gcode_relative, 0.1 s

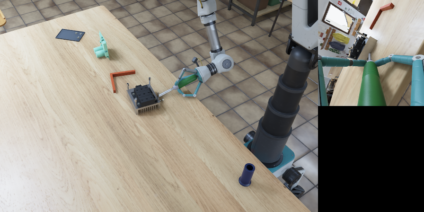R 391 -368 26, 94 -18 -30, -29 7 -95, 21, tips 0 -18 165, 14 8 165, -15 9 165. Base. Camera 1101 589 1141, -39 -58 -72, -84 54 1

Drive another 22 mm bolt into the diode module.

G91 G1 X-0.3 Y-0.2 Z0.6 A0.0 B0.0 C0.0 S6.1
